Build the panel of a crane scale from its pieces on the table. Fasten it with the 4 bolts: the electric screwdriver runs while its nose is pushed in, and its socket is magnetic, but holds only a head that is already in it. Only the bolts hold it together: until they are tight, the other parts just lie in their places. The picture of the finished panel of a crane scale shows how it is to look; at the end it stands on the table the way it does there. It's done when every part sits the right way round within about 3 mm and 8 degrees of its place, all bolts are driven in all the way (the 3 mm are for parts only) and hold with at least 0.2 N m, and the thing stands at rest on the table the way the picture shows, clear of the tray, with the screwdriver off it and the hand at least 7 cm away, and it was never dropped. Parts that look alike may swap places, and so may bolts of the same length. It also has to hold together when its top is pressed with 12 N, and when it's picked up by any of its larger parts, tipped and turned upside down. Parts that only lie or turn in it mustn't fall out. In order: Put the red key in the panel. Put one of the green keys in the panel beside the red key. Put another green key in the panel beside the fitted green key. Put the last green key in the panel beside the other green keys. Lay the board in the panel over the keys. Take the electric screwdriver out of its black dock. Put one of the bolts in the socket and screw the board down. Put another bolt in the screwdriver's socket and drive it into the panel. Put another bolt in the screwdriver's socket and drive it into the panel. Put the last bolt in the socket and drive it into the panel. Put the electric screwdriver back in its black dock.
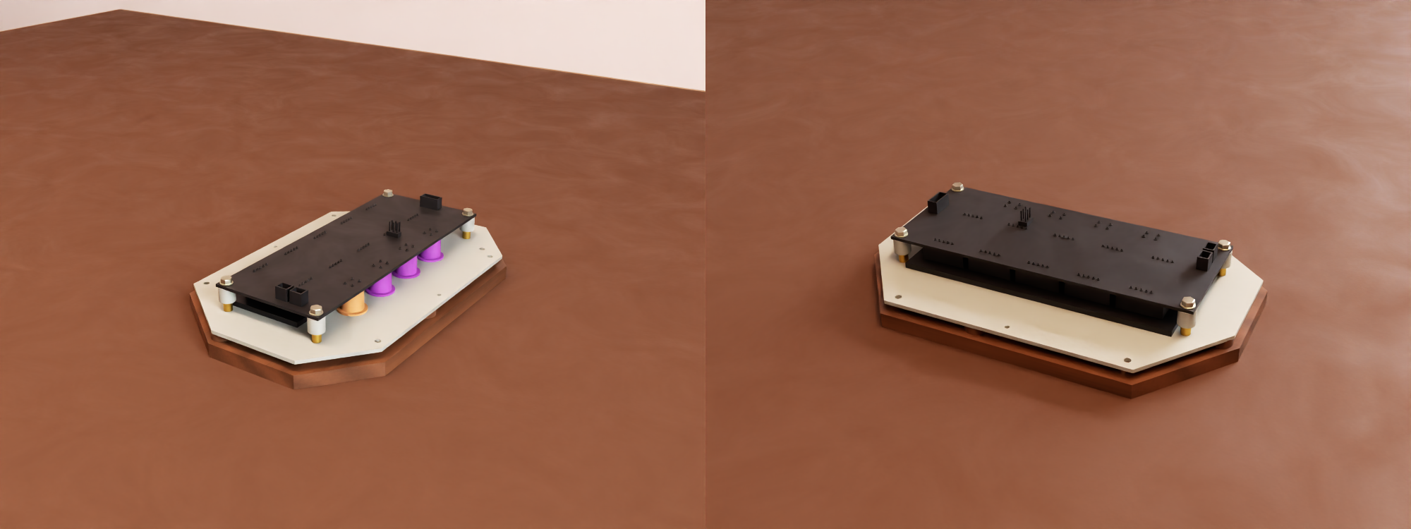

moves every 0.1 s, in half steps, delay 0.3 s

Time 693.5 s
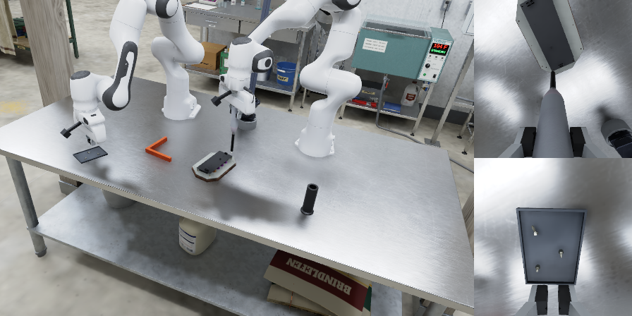C533 R366700568500600500427500569010e422566625 L512657570500600499444500583032e601548625

L500498500
R500500500
hold
hold
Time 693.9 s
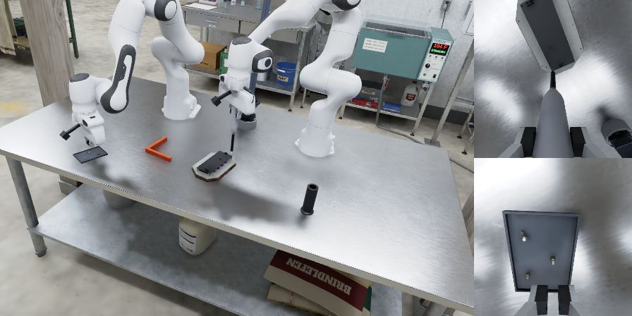C533 R366702568500600500427500569010e422567623 L512657570500600500444500583032e601548625

hold
hold
hold
hold
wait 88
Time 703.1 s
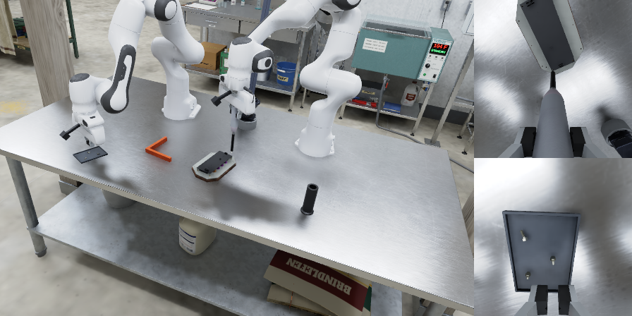C533 R366702568500600500427500569010e422567623 L512657570500600500444500583032e601548625

hold
hold
hold
hold
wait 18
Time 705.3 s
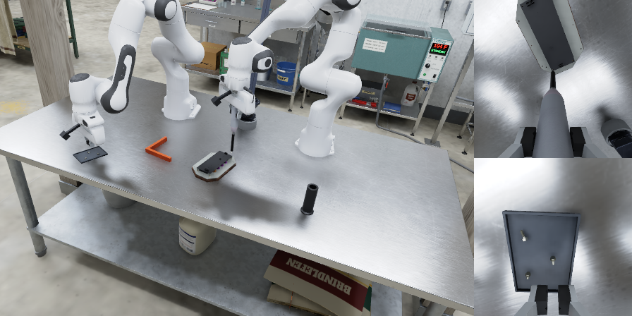C533 R366702568500600500427500569010e422567623 L512657570500600500444500583032e601548625

hold
hold
hold
hold
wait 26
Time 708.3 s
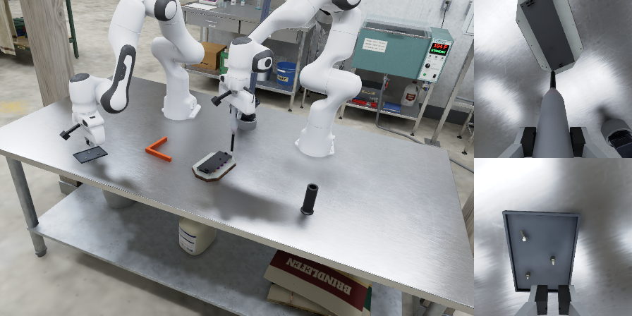C533 R366702568500600500427500569010e422567623 L512657570500600500444500583032e601548625

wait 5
R500502500 L500500500
R500512500500496500500 L500506500
R498524501500492500500 L500512500
R498528501500492500500 L502512499
R499524498 L502510499
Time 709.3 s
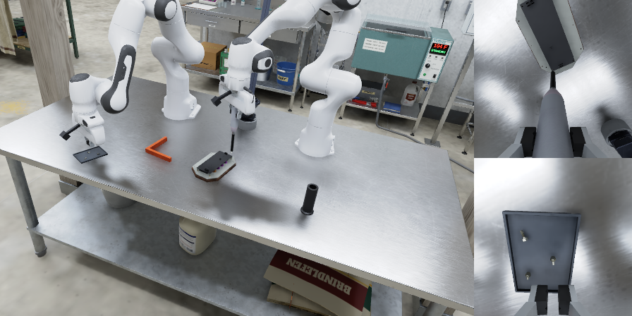C533 R366703568499600500427500568010e422568623 L512657570500600499444500583032e601548625

R500518500498498501500 L500506500
R500512500
R500508500 L497500499
R500506500 L497502499
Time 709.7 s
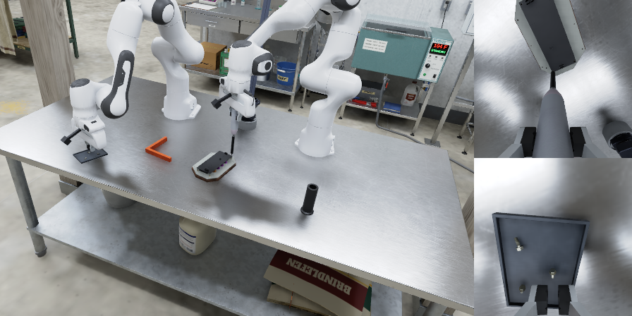C533 R365708568499600500424500565010e420571620 L512660570500600500444500583032e600548623

R500506500 L500504500
R500504500 L500502500
R500504500 L500502500
R500502500 L501502502
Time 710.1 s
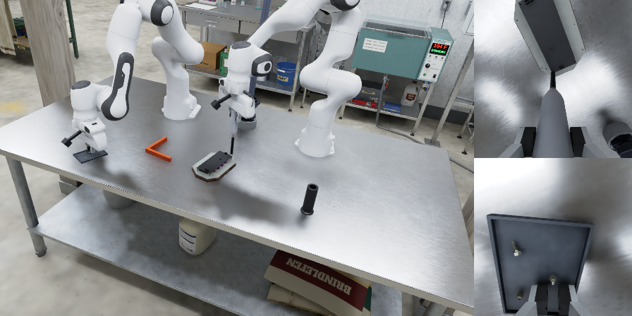C533 R365710568499600499424500565010e419571619 L511660570500600500444500583032e599548622

R500502500 L501502502
R500502500
R500502500
hold
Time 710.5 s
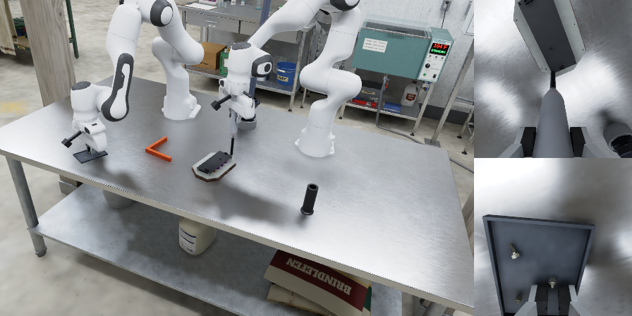C533 R365711568499600499424500565010e419572619 L512661570499600499444500583032e599548622

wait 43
R500500500500500500490
L500500500
L500504500
L500506500
L500506500
L500508500
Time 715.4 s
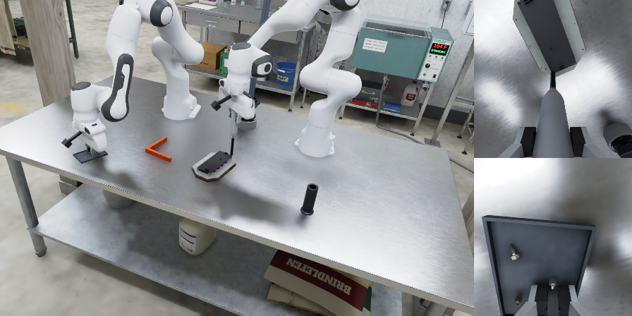C533 R365711568499600499424500565010e419572619 L512661570500600499444500583032e599548622

hold
L502508499
hold
hold
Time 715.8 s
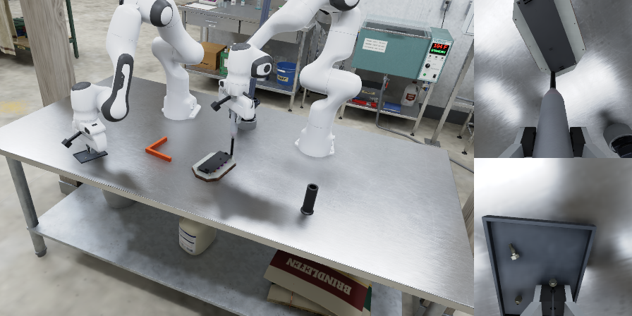C533 R365711568499600499424500565002e419572619 L511662570500600499444500583032e598548621

hold
hold
hold
hold
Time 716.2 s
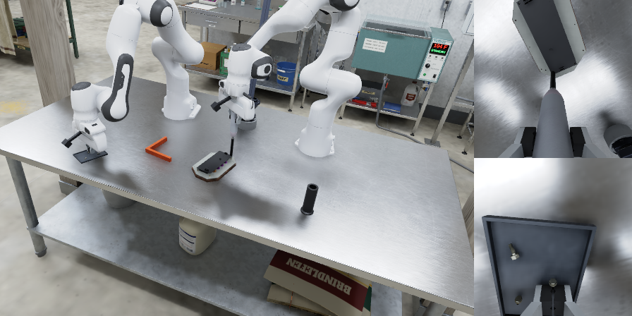C533 R365711568499600499424500565002e419572619 L511662570499600499444500583032e598548621

hold
L500506500
hold
hold
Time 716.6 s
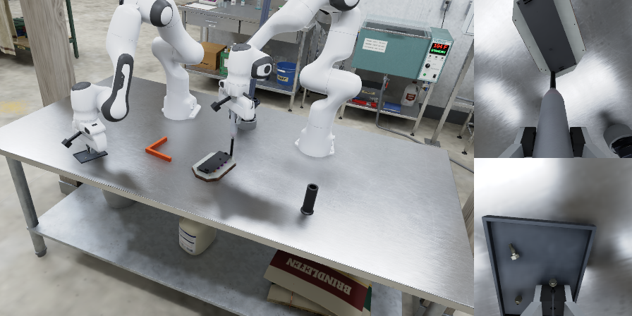C533 R365711568499600499424500565002e419572619 L511662570499600500444500583032e598548621

hold
hold
L502506499
hold
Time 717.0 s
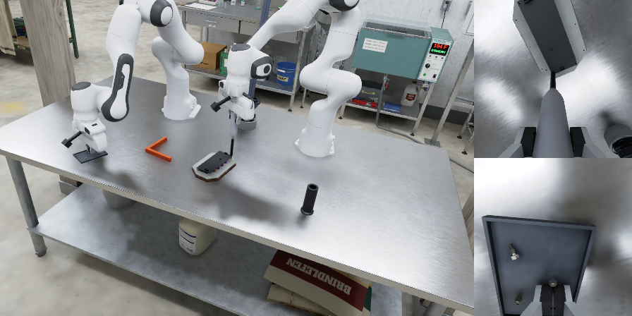C533 R365711568499600499424500565002e419572619 L511663570500600499444500583032e598548620

hold
hold
L503508501
hold
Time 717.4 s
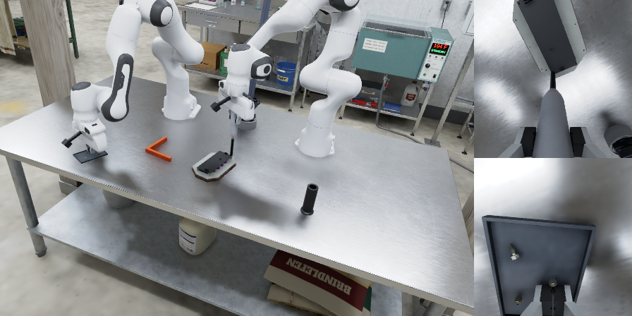C533 R365711568499600499424500565002e419572619 L511663570500600500444500583032e598548620

hold
hold
L502508499
hold
